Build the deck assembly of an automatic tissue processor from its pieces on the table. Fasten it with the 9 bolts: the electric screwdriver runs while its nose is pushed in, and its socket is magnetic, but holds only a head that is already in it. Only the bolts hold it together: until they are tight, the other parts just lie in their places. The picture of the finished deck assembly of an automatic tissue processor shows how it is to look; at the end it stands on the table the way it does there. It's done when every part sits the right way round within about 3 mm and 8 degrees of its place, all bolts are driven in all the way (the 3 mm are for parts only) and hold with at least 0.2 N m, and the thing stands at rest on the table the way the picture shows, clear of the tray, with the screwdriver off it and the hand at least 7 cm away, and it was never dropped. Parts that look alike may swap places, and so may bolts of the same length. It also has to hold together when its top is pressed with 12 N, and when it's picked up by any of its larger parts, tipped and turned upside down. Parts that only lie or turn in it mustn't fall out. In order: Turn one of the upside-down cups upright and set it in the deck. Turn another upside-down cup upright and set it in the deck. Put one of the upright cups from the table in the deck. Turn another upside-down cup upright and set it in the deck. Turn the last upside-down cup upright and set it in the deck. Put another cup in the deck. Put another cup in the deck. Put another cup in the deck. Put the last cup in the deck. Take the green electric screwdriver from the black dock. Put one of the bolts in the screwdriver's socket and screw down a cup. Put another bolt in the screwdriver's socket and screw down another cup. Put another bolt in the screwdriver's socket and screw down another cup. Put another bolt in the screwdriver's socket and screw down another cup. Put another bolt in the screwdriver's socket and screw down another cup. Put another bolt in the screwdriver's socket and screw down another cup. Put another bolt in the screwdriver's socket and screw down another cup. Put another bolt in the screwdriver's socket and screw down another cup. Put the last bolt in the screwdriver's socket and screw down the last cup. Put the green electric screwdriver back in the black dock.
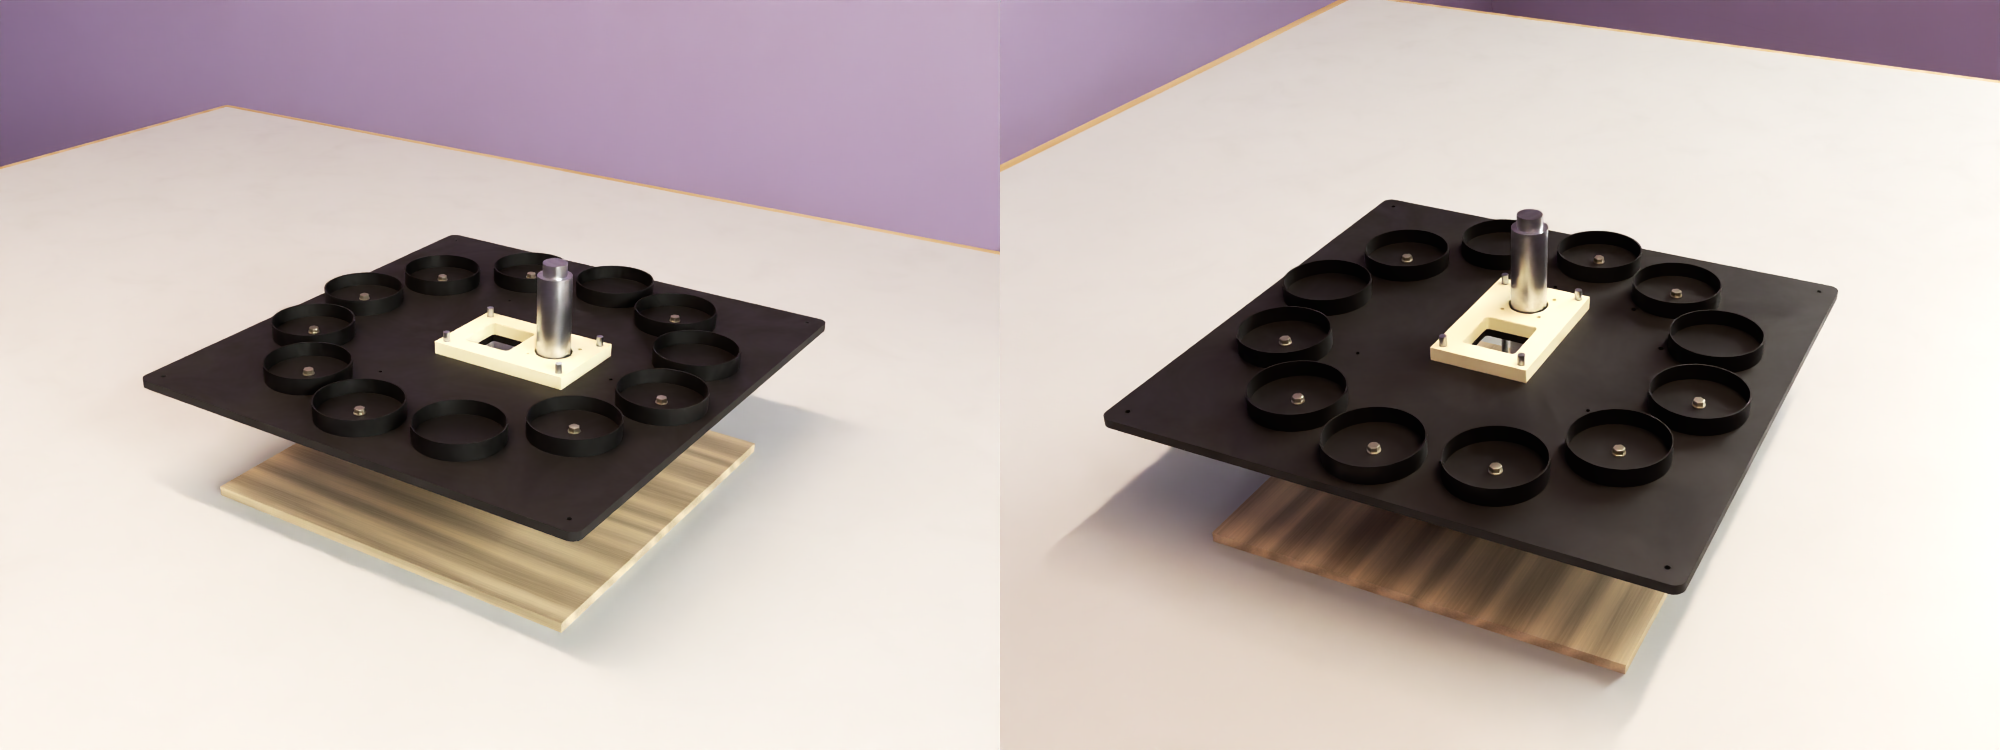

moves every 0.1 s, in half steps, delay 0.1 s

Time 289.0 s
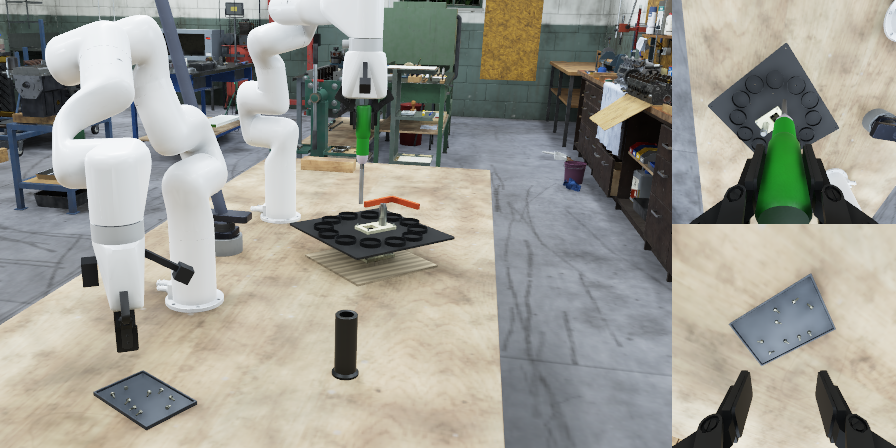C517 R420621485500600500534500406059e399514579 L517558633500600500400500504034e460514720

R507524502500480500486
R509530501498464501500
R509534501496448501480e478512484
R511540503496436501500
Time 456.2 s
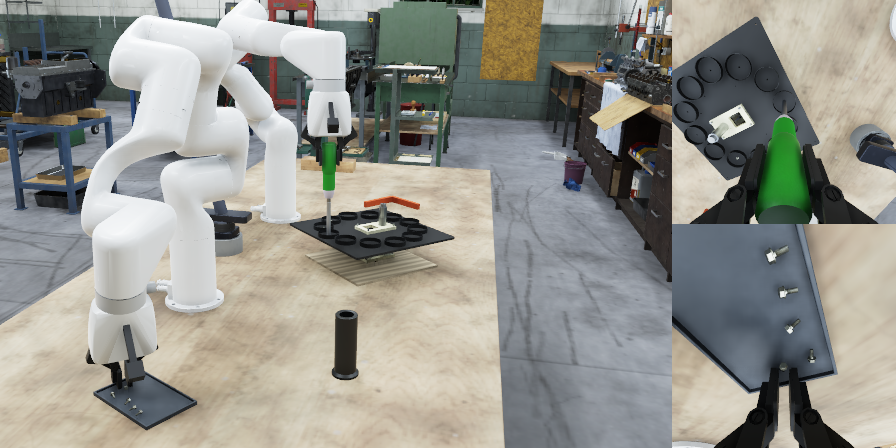C517 R413646497488597523412500453009e435515559 L497581640501600498401501490034e425523720

hold
hold
L498508501
hold
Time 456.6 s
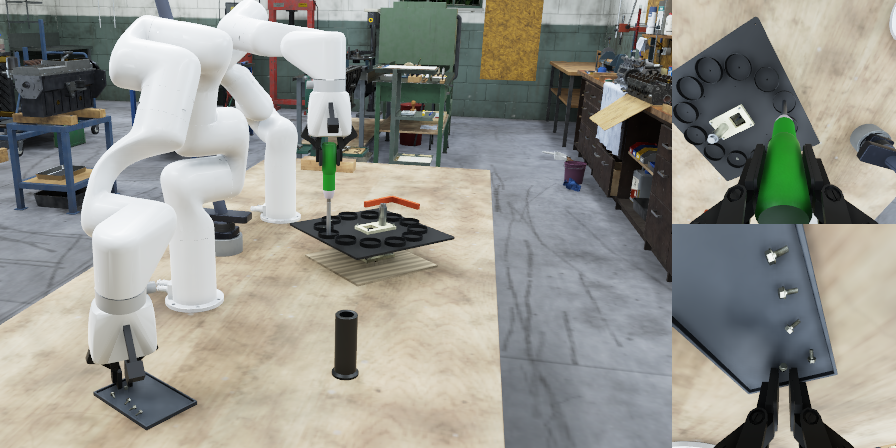C517 R413646497488597523412500453009e435515559 L497582640501600498400501490034e425523721

hold
hold
hold
hold
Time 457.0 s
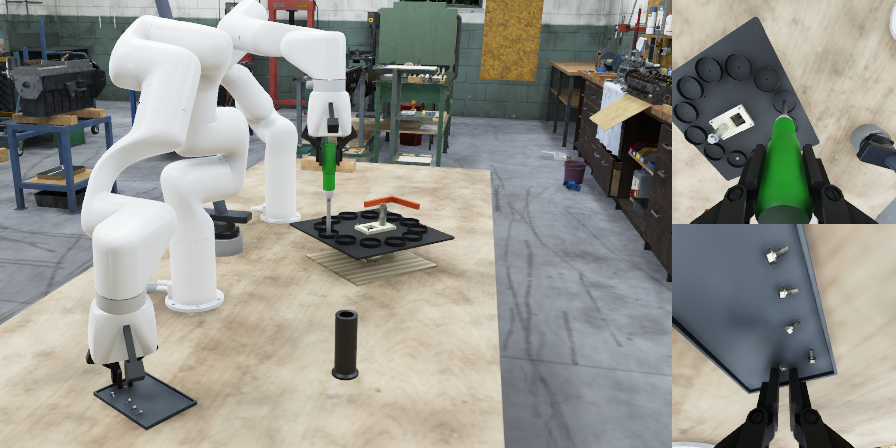C517 R413646497488597523412500453009e435515559 L497582640501600498400501490034e425523720

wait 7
R500498500
hold
R501502502
R501506502
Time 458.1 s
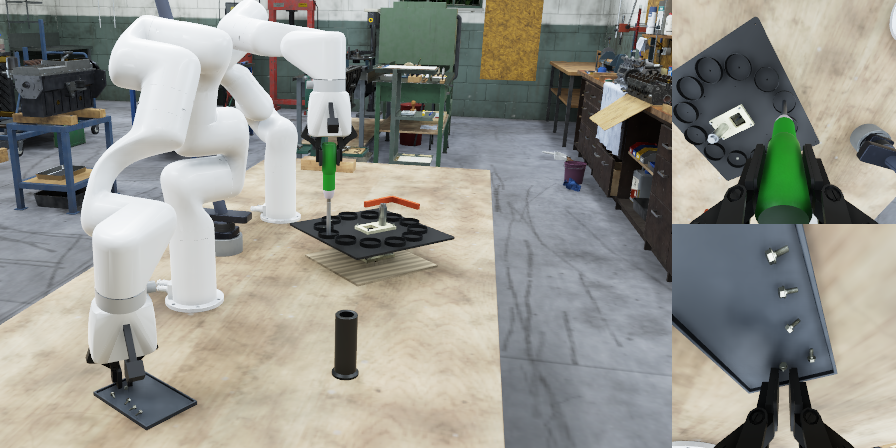C517 R413645497488597523412500453009e435515560 L497582640501600498400501490034e425523720

R501506502
R500500500
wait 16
R500500500500500500495 L498506501
R500502500500500500495 L500498500
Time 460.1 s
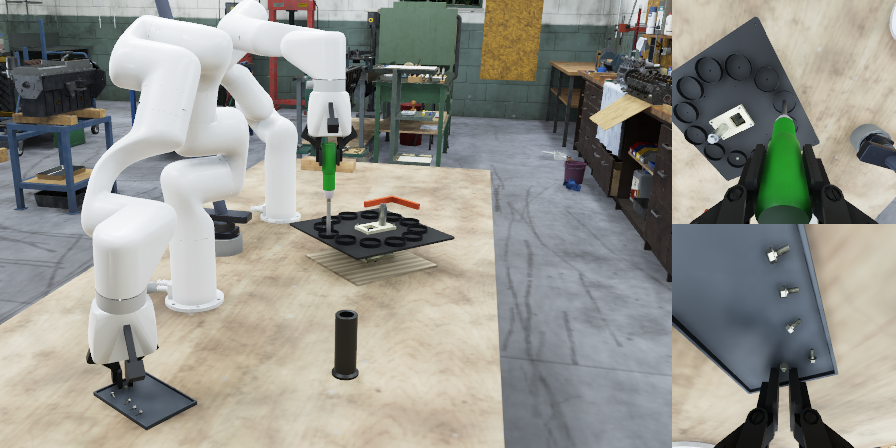C517 R413646497488597523412500453009e435515559 L497581640501600498400501490034e425523720

R500502500500500500495 L500488500
L502476499
L502462499
L504454499
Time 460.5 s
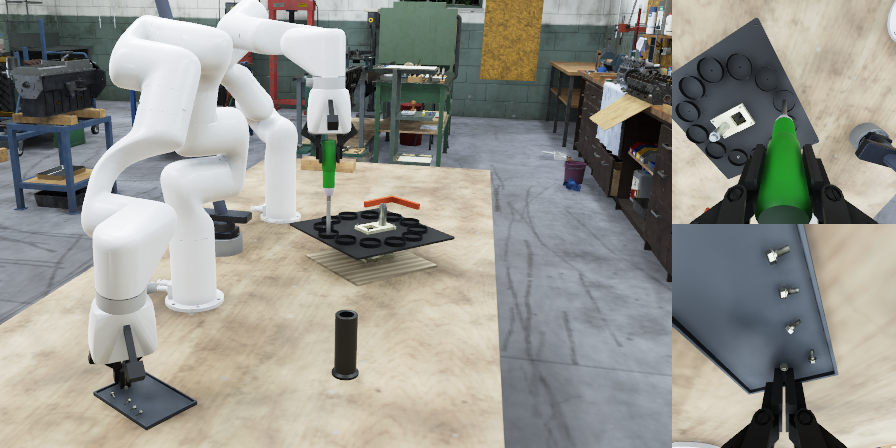C517 R413646497488597523412500453002e435515559 L497577640501600498400501491034e426523721

L503464501
L499472498
L499482498
hold
